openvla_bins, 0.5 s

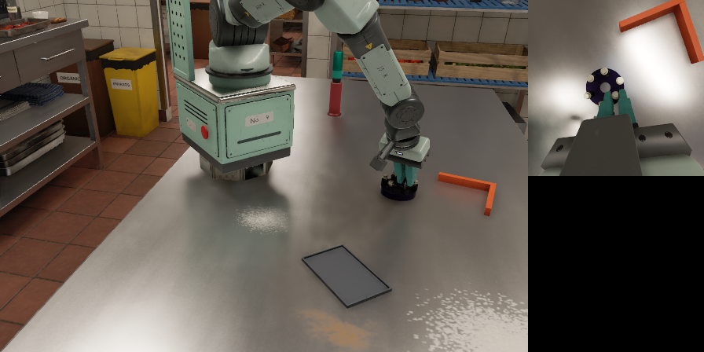R 327 3 1078, 27 64 72, 79 28 -54, 13. Camera 1318, 0 -89 -46

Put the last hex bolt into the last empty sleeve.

127 130 127 152 137 111 1
